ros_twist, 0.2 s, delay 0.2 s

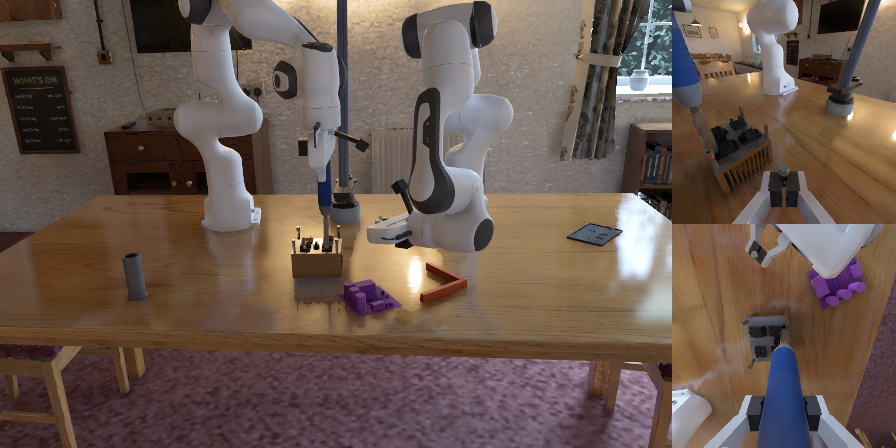R 435 -1 262, -2 0 -100, 100 0 -2, 32. L 400 135 128, -64 -76 -14, -77 64 0, 3. Camera 1678 177 585, -93 -12 -34, -11 99 -4

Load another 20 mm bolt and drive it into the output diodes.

right_twist: {linear: {x: -0.005, y: 0.004, z: 0.095}, angular: {x: 0.00, y: 0.00, z: 0.00}}
right_gripper: {position: 0.000}
left_twist: {linear: {x: 0.000, y: 0.000, z: 0.000}, angular: {x: 0.00, y: 0.00, z: 0.00}}
left_gripper: {position: 0.000}
